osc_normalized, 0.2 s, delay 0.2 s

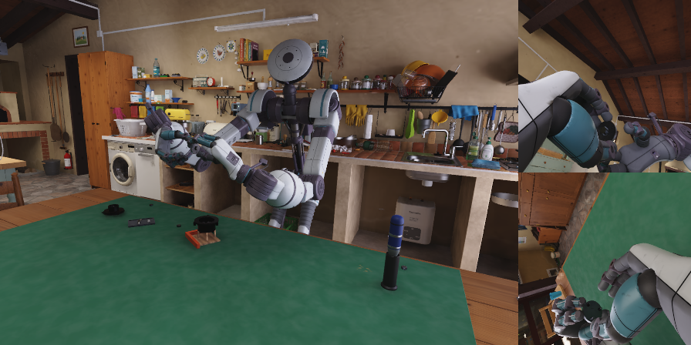R 881 -55 391, 0 100 -1, 62 -1 -79, 48, tips 21 24 153, 34 92 155, 9 92 155. L 883 2 393, -1 -100 0, -61 0 -79, 32, tips 22 -32 153, 34 -84 155, 9 -84 154. Base. Camera 1669 665 531, -86 -46 -21, -48 88 2

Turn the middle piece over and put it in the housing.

[0.001, 0.091, 0.005, 0.000, 0.000, 0.000, 0.19, 0.000, 0.000, 0.000, 0.000, 0.000, 0.000, 0.000, 0.000, 0.000, 0.000, 0.000, 0.000, 0.000, 0.000, 0.000, 0.70, 0.000, 0.000, 0.000, 0.000, 0.000, 0.000, 0.000, 0.000, 0.000, 0.000, 0.000, 0.000]
